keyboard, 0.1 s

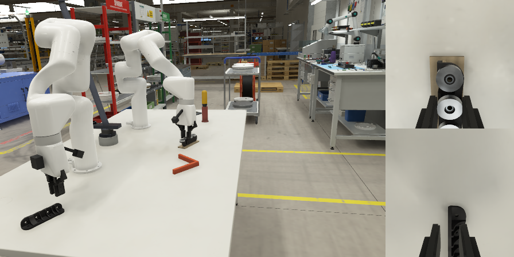R -448 424 876, 0 100 0, 81 0 -59, 20. L -50 444 1476, -6 99 -9, -83 0 56, 26. Camera 507, -1 27 96, 100 4 0

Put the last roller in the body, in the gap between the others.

L> f1 i1 l1 x11
